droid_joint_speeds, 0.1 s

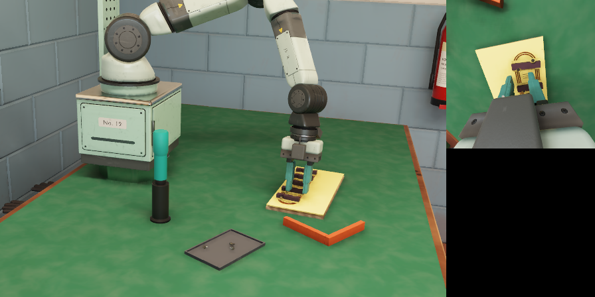R joints -21 62 -30 103 43 28 62, 471 -76 41, -2 -14 -99, -99 12 0, 32. Camera 577 -1385 552, -21 93 -31, 97 24 4

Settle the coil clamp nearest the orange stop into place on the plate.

[0.15, -0.05, 0.11, -0.01, 0.02, 0.02, -0.11, 0.66]
